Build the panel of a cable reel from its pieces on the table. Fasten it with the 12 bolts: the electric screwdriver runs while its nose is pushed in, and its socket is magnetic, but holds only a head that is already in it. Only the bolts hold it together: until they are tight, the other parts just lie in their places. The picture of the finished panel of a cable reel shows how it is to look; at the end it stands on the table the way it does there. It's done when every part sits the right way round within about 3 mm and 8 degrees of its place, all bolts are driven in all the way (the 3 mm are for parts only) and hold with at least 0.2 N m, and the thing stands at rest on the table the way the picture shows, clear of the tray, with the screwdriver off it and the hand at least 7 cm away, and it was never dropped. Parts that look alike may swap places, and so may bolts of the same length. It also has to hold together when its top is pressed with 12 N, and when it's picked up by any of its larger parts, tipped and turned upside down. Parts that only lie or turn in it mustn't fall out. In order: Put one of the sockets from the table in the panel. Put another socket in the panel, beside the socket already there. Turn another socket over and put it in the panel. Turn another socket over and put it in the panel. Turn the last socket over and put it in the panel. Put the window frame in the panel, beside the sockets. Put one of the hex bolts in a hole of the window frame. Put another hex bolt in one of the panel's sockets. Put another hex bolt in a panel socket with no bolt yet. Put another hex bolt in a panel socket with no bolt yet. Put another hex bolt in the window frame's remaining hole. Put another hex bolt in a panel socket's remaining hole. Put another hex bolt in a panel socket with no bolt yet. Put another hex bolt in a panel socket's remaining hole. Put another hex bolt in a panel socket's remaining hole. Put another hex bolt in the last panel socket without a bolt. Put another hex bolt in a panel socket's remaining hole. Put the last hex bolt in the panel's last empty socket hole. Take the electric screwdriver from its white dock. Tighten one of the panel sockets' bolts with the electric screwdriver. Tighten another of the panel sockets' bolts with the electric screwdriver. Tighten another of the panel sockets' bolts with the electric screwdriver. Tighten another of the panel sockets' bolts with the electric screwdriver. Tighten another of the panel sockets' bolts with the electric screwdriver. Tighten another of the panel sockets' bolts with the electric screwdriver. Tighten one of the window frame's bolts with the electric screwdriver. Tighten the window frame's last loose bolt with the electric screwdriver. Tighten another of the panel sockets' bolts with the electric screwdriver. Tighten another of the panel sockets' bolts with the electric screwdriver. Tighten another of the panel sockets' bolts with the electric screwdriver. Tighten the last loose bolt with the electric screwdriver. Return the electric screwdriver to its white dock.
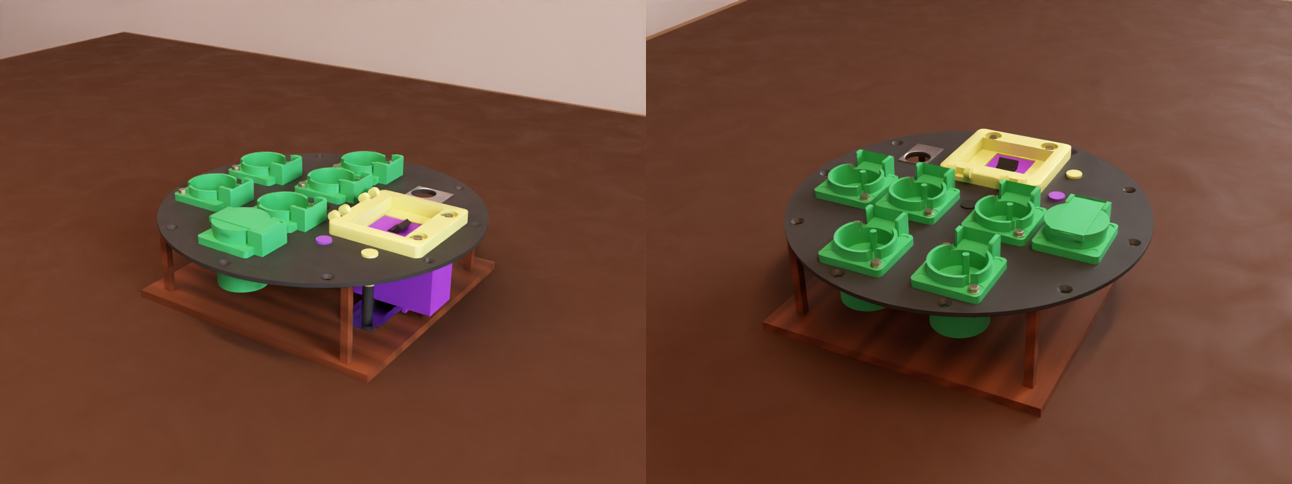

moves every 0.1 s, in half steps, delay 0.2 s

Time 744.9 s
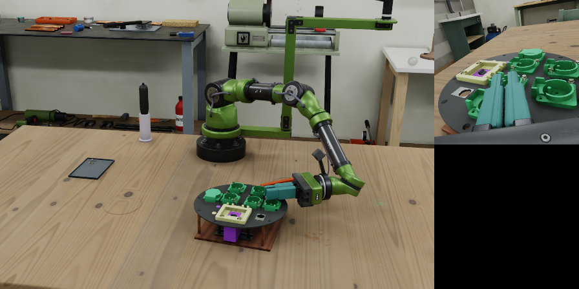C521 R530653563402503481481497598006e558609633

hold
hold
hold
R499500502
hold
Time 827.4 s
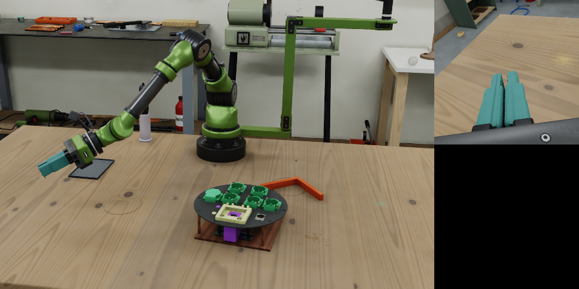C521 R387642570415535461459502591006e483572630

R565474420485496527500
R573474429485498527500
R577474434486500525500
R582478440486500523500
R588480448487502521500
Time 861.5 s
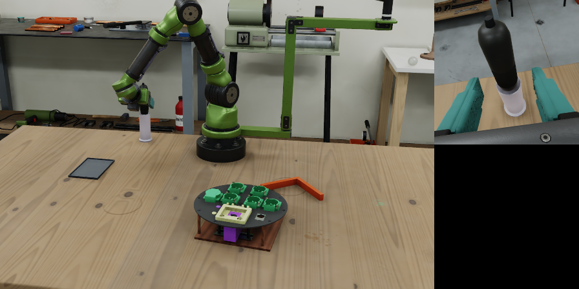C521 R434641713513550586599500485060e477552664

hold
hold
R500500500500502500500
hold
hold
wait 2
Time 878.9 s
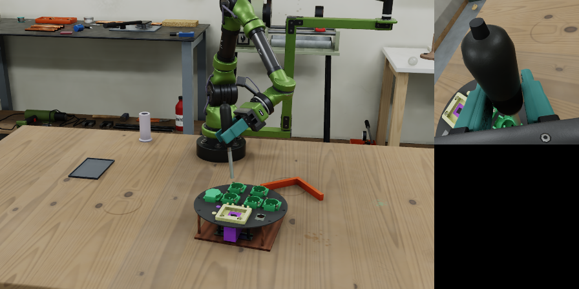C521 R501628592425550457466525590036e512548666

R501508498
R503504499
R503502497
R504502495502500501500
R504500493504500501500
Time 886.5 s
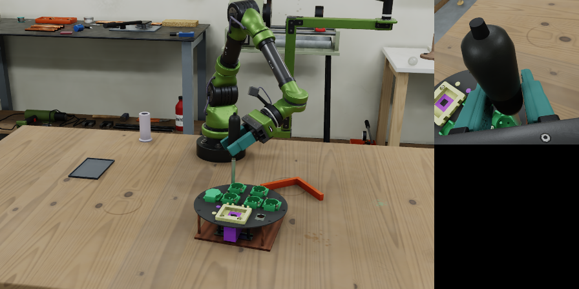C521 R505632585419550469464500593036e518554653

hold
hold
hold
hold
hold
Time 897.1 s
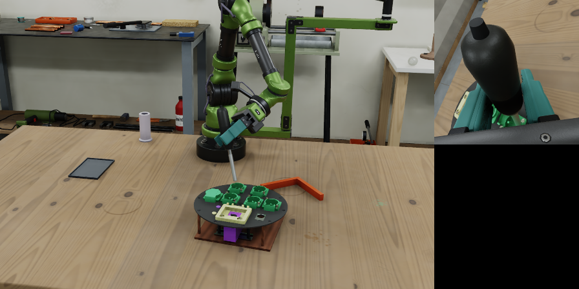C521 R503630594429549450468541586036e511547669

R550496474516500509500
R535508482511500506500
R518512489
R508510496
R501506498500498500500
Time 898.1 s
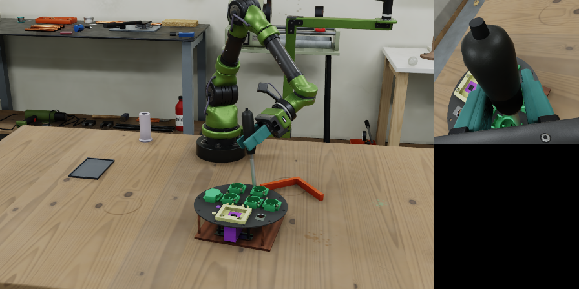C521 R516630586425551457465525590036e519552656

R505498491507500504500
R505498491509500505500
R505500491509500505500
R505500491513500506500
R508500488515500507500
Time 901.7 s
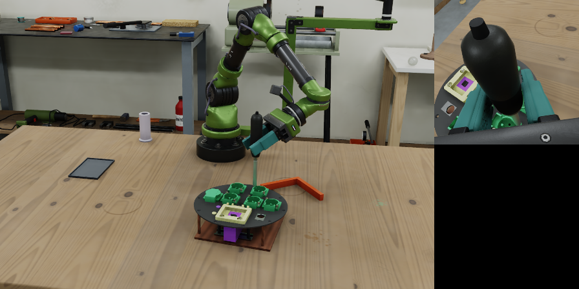C521 R519630580419550469464501593036e524558648

hold
R500504500500500500500
hold
R498500499
hold
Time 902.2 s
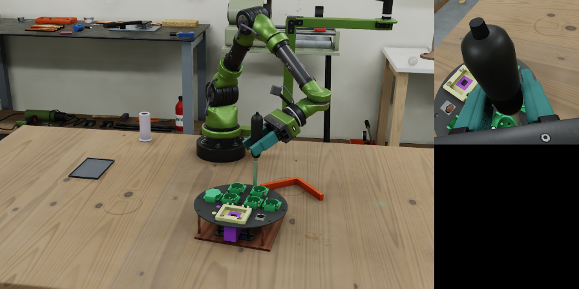C521 R519630581419550469464500593036e524558648

R499500502
hold
hold
hold
hold
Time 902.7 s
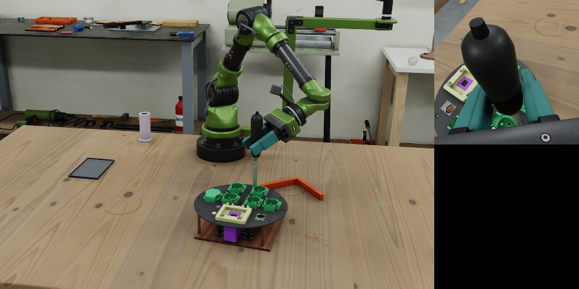C521 R519630581420550469464501593036e524558648

hold
hold
hold
hold
hold
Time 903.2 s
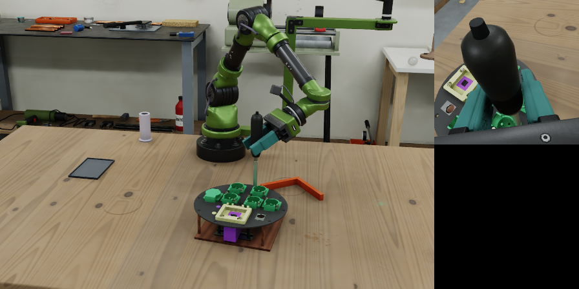C521 R519630581420550469464501593036e524558648

hold
hold
hold
hold
hold
hold
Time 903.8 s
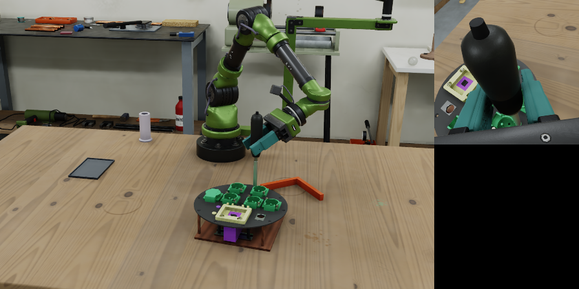C521 R519630581420550469464501593036e524558648

hold
hold
hold
hold
R500504500
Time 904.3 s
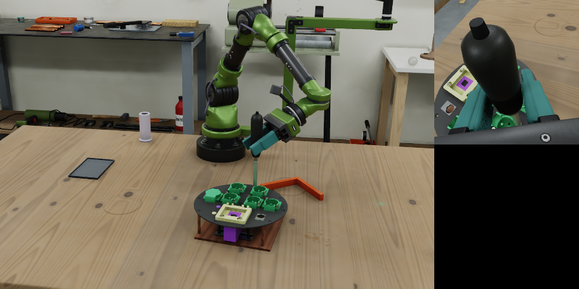C521 R519630581420550469464501593036e524558648

R500506500
R500510500
R500512500
R500512500
R500510500
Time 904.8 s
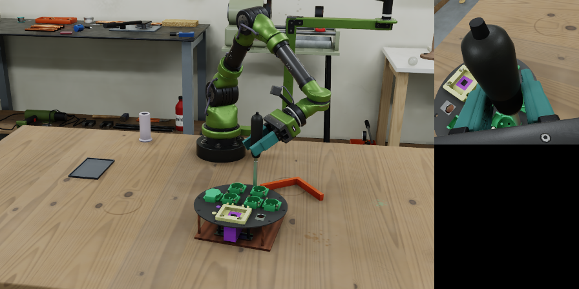C521 R519630581419550469464501593036e524558648

R500512500
hold
hold
R500512500
hold
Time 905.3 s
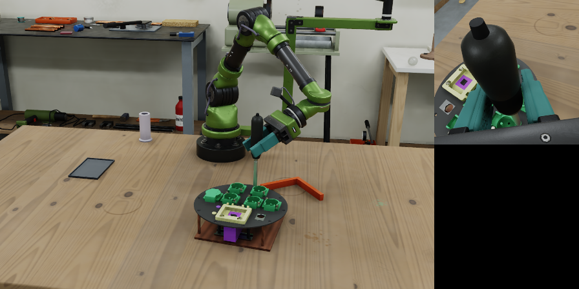C521 R520631581419550469464500593036e524558648

hold
hold
hold
hold
hold
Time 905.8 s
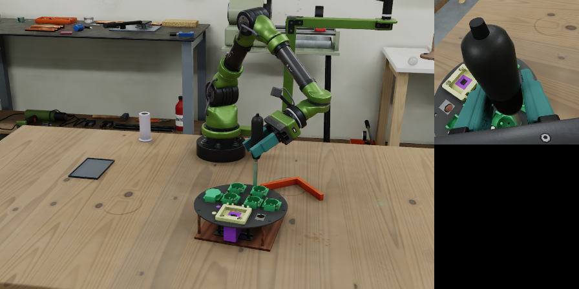C521 R520631580419550469464500593036e524558648

hold
R498512499
hold
hold
hold
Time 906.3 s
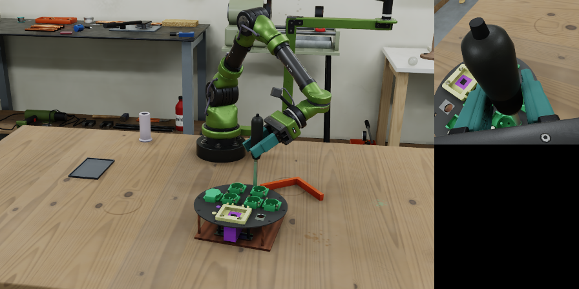C521 R520631580419550469464500593036e524558647

R500510500
hold
R500510500
hold
hold
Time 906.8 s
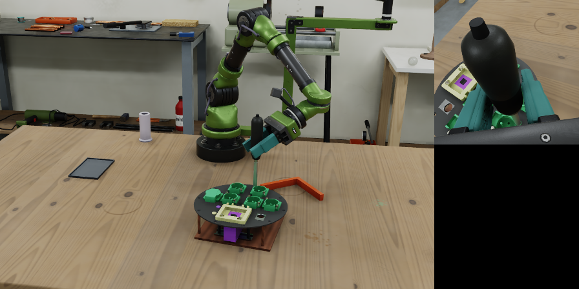C521 R520632580419550469464500593036e524558647

R500510500
R498512499
hold
hold
hold
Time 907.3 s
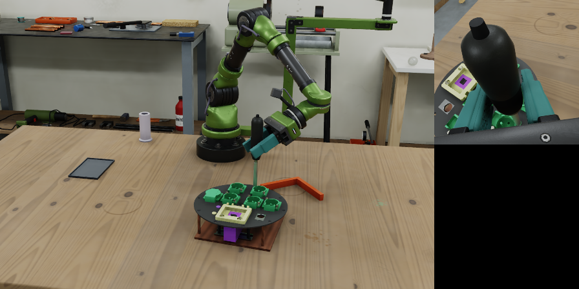C521 R520632580419550469464500593036e525559647

hold
hold
hold
hold
hold
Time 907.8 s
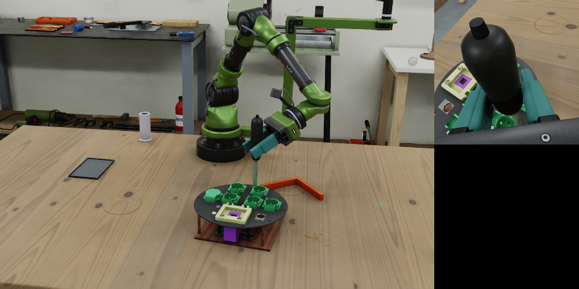C521 R520632580419550469464500593036e524559647

hold
hold
hold
hold
hold
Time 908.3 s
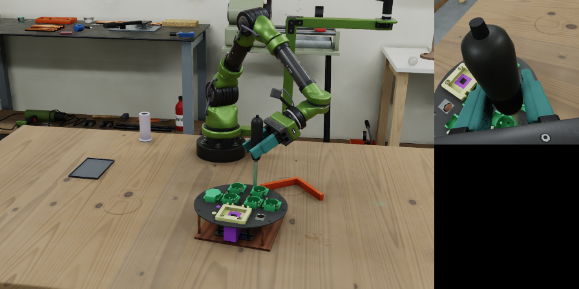C521 R520632580419550469464500593036e524559647

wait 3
R499508502
R499504504498500499500
R496502507495500496500
R493500515488500492500
R489502522478500489500
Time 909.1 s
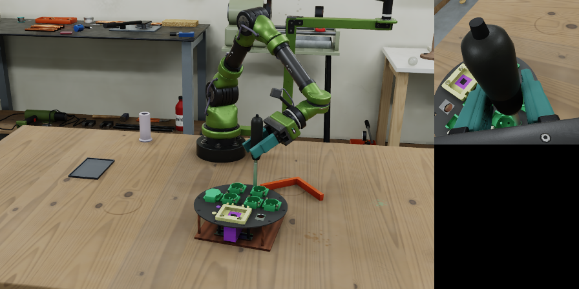C521 R519632581420550468464502593036e524558648

R488504525475500486500
R485504527473502485500
R488506525473504485500
R488508524477502486500
R488508519479500487500
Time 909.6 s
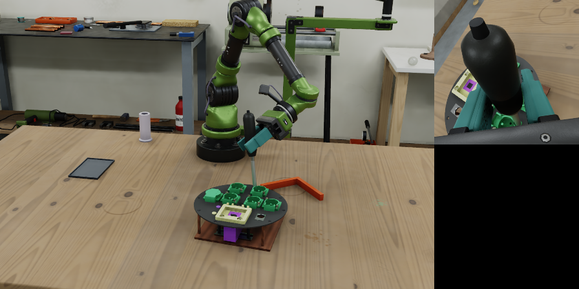C521 R516632587426551457465526590036e520553655

R490506518482500490500
R494504511489502494500
R496500505493502496500
R497496501
R500494500
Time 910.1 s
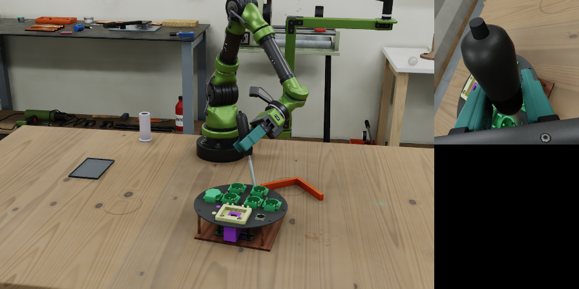C521 R514633591430550449469543585036e517550661

R500494500
hold
hold
hold
hold
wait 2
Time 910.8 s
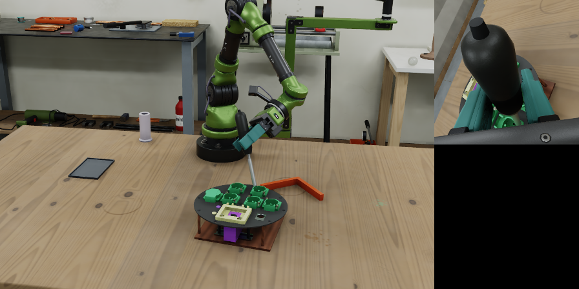C521 R514633591430550448469544584036e516550662

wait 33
R502498501
R502494501
R506486489503500503500
R517478453511500506500
R529476423518500510500
R532482412520500510500
R532492418516498509500
R524502438512498508500
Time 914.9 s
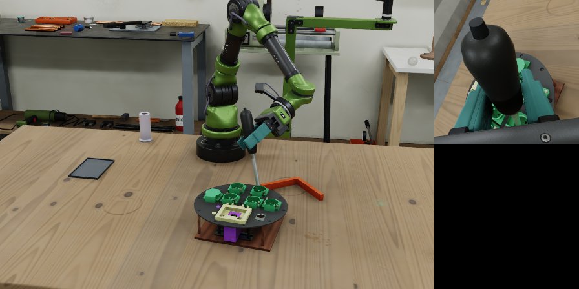C521 R517629582428551453468536588036e518552656

R515510459507498504500
R509510480503498503500
R502506494
R500504500
R500504500
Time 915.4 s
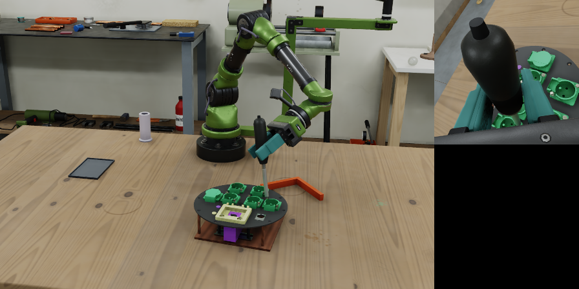C521 R523630568425551458466525591036e525560645

hold
R503502497
R504502495504500501500
R504500493506500502500
R505498491508500502500
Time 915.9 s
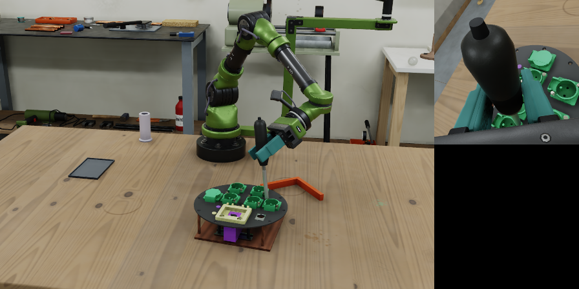C521 R523630567425550457465525591036e525561644

R506498489509500505500
R506498489511500506500
R506498489513500506500
R507498485515498507500
R507496483515498507500
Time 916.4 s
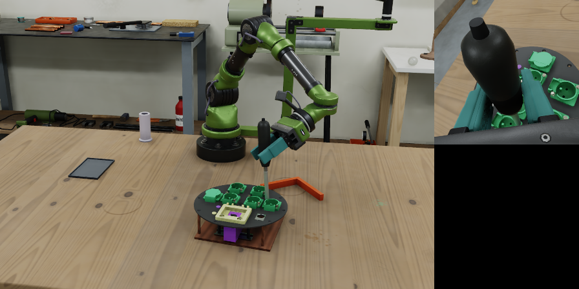C521 R524630565422551462465515592036e527564641

R508498488513500506500
R507498492509500505500
R504500495
hold
hold
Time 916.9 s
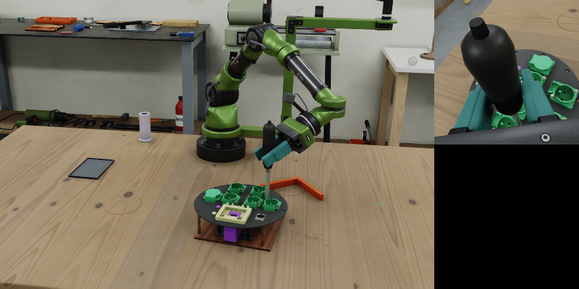C521 R526630562419550468464501593036e531568638

hold
hold
hold
hold
hold
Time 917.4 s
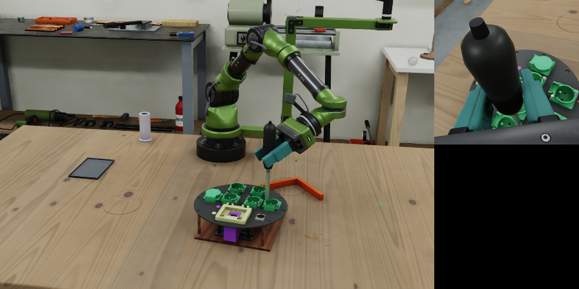C521 R526630562419550468464501593036e531569637

hold
hold
hold
hold
hold
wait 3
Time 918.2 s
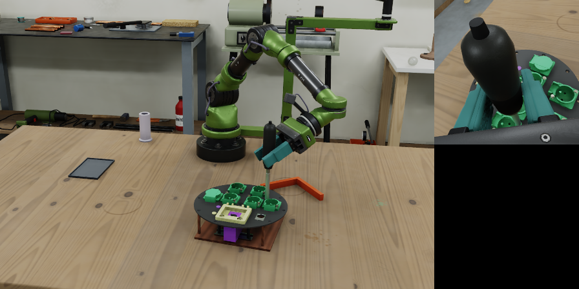C521 R526630562419550468464501593036e531569637

hold
hold
hold
hold
hold
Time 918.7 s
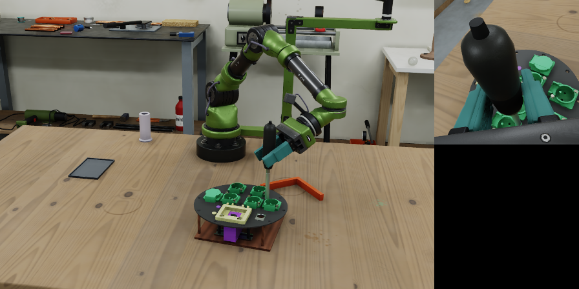C521 R526630562419550468464501593036e531569637

hold
hold
R500504500
R500508500e494504492
R500510500
R500512500
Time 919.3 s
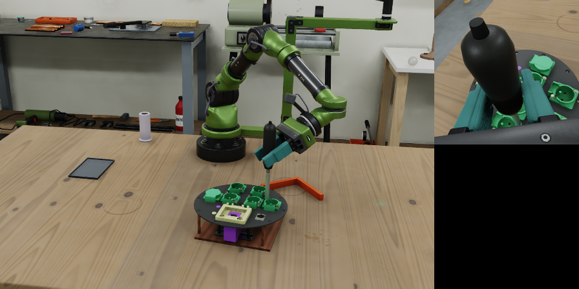C521 R526630562419550468464501593036e531569637

R500512500
R500512500
R498510499
hold
hold
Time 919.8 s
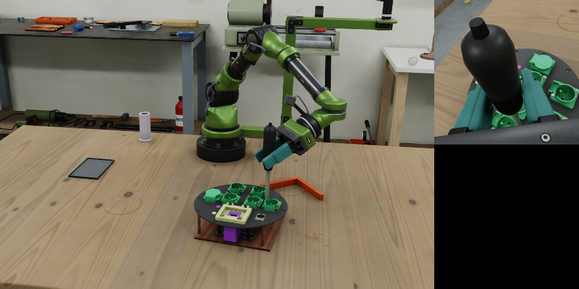C521 R526631562419550468464501593036e530569637

hold
R500510500
hold
hold
R497510501
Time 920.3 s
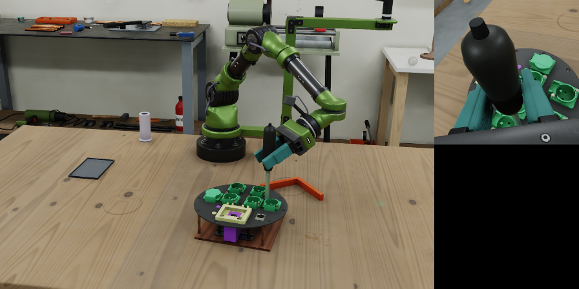C521 R526631562419550468464501593036e530569637

hold
R500510500
R500510500
hold
hold
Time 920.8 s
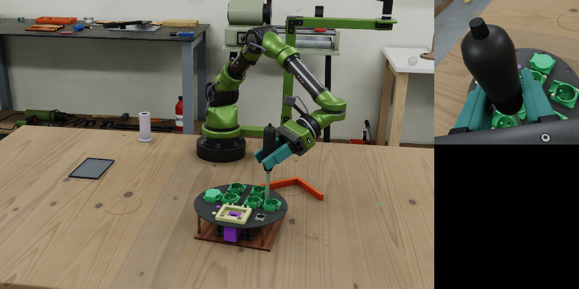C521 R526631562419550468464501593036e530569637

R498510499
hold
R498510499
hold
R500510500
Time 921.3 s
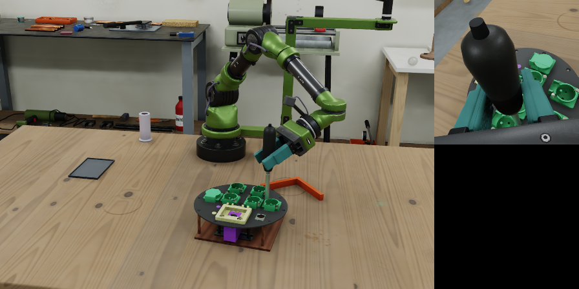C521 R526632562419550468464501593036e530569636

hold
hold
hold
hold
hold
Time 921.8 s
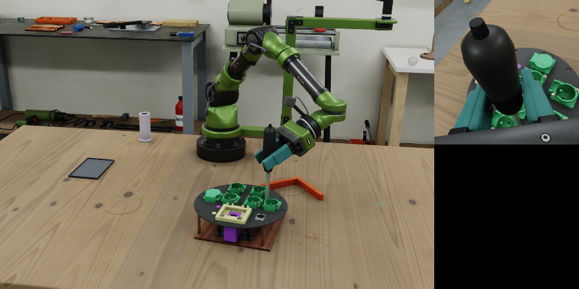C521 R526632562419550468464501593036e530569636

hold
hold
hold
hold
hold
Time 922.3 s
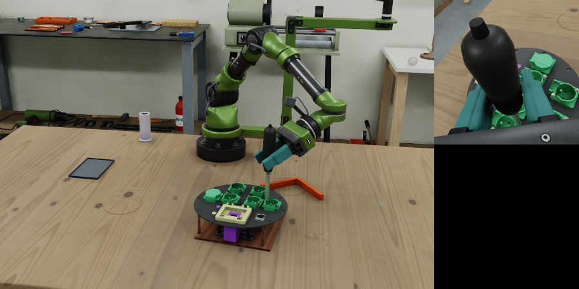C521 R526632562419550468464501593036e530569636

hold
hold
hold
hold
hold
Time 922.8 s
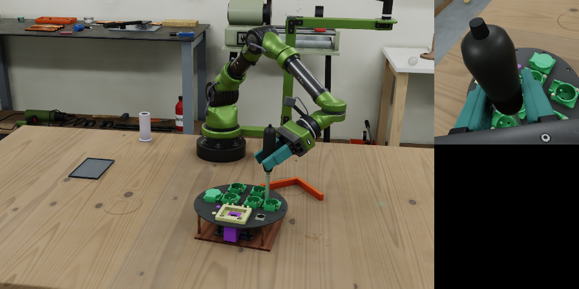C521 R526632562419550468464501593036e530569636

hold
hold
hold
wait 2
R499506502
R499504504497500497500
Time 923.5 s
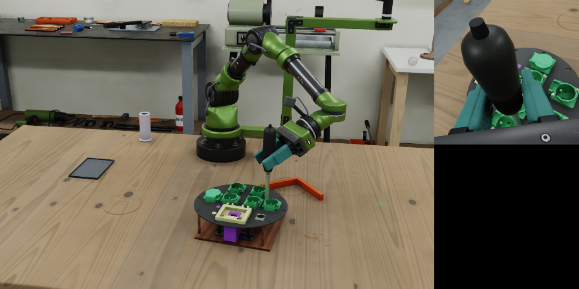C521 R526632562419550468464501593036e530569636

R494502511490500493500
R490502518482500490500
R488504524477500486500
R486504525473502485500
R486506525473502485500
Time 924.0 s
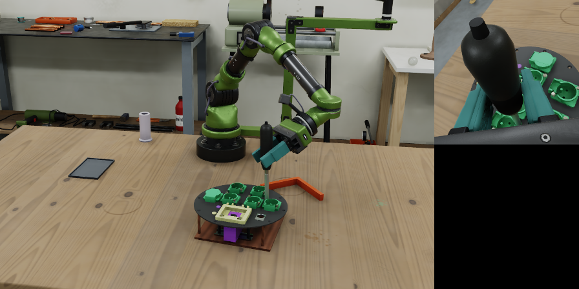C521 R524631564422550463464512592036e528566639

R486508523475502486500
R488508519477502486500
R490508518479502487500
R494506513484500491500
R496504507489500494500
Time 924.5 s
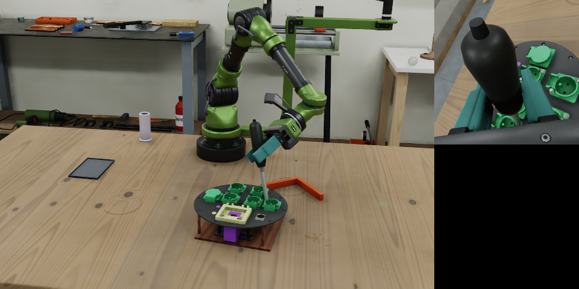C521 R521633570428550451467537587036e522558646

R499500504
R499496502
R500494500
hold
hold
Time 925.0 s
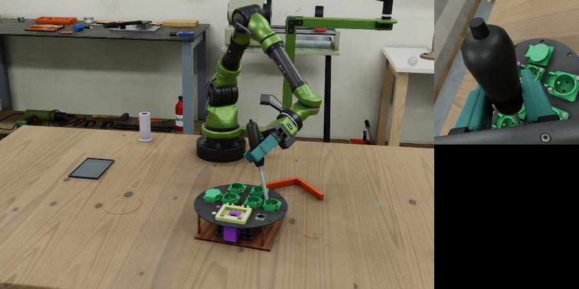C521 R520633572430549448469544584036e521557648

R500498500
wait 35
R500498500
R500494500
R496486501502500501500
R481480500511500506500
R469476499518500510500
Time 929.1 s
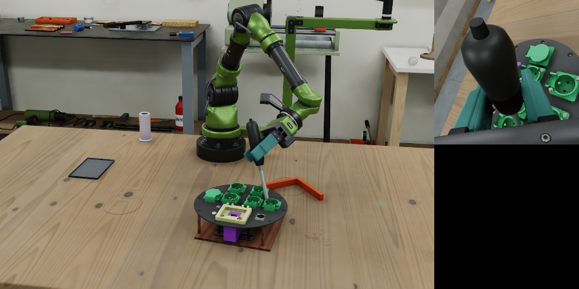C521 R520632572430549448469544584036e521556649

R466480500520500510500
R471488499518500510500
R478500497514500509500
R486508498509500505500
R494510498
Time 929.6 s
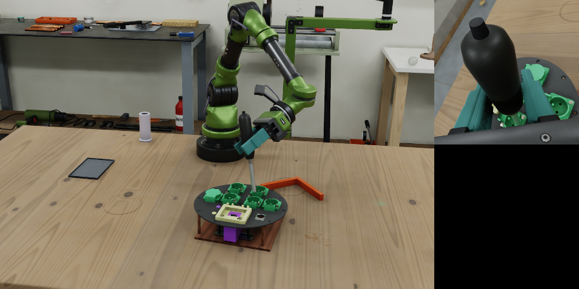C521 R513628572426551455466529589036e518555650

R498508499
R502506501
R502504501
R503502499
R503500497502500501500
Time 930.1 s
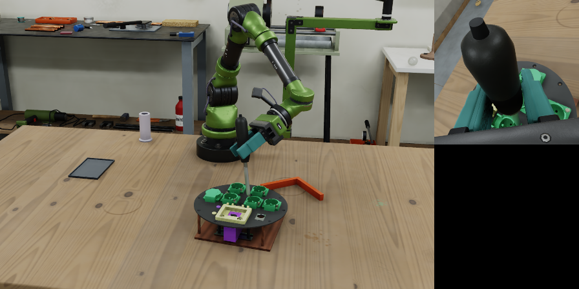C521 R511630572425551458466525591036e518556649

R504500493504500501500
R505500491505500504500
R505498491509500505500
R503498490511500506500
R504498489511500506500
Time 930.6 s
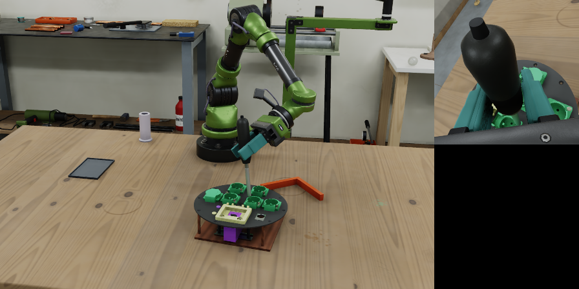C521 R512630570424551459465522591036e519557647

R504498489512500508500
R505498485516500509500
R505500485516500509500
R506500487512498508500
R505502491509498505500
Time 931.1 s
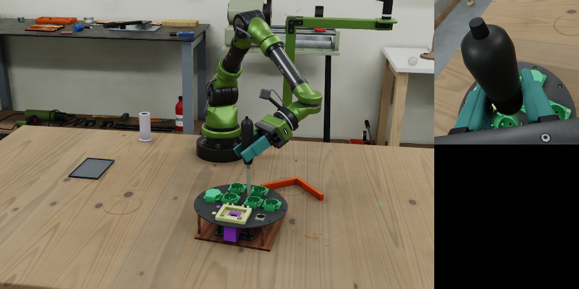C521 R514629567421551465465509593036e522560643

R502502494505500504500
hold
hold
hold
hold
